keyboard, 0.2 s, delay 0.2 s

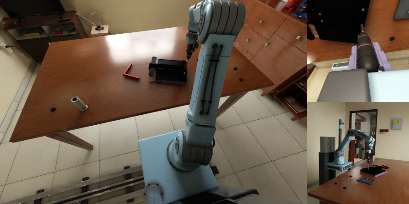R 222 436 671, 0 100 0, 97 0 24, 32. Base. Camera 636, 0 84 54, 100 0 0

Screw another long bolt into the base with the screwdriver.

> f1 x32
